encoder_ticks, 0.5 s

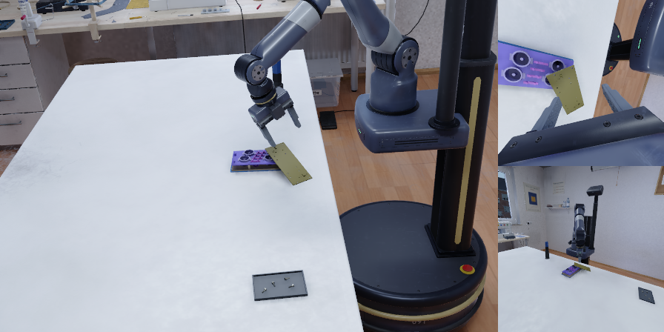R joints -34 45 74 4 83 94, 412 253 111, -35 -15 -92, -81 -44 38, 80. Torso joints 430. Base. Camera 443 1758 900, 4 -86 -51, -100 -1 -8
1666,2556,2889,2093,2995,3120,80,430,0,0,2048

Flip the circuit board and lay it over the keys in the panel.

1855,2634,2848,2389,3138,2862,80,430,0,0,2048
